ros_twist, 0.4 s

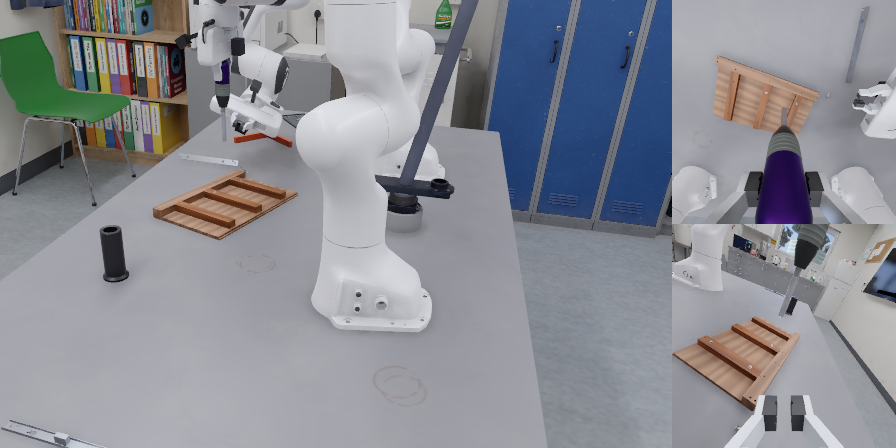R 472 -213 133, 0 99 -17, 94 6 34, 11. L 453 -49 307, -2 1 -100, 0 -100 -1, 35. Camera -71 1325 632, 15 -89 -44, -98 -19 5

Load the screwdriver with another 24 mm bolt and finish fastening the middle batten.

right_twist: {linear: {x: -0.018, y: -0.233, z: -0.009}, angular: {x: -0.60, y: -0.96, z: 0.32}}
right_gripper: {position: 0.010}
left_twist: {linear: {x: -0.126, y: 0.115, z: -0.067}, angular: {x: 0.00, y: -0.01, z: 0.00}}
left_gripper: {position: 0.000}
